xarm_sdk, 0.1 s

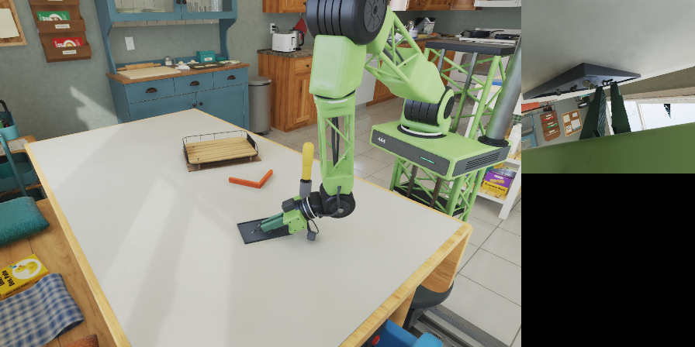R 770 64 16, 73 -47 -50, 54 84 1, 10. Base. Camera 1111 747 600, -39 -79 -47, -89 45 -1
arm.set_servo_cartesian([770.5, 64.1, 16.2, 179.4, 60.0, 146.5])
arm.set_gripper_position(83)
base.move(0.0, 0.0, 0.0)

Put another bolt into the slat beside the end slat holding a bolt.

arm.set_servo_cartesian([771.0, 62.8, 11.2, 179.5, 60.0, 145.8])
base.move(0.0, -0.1, 0.0)
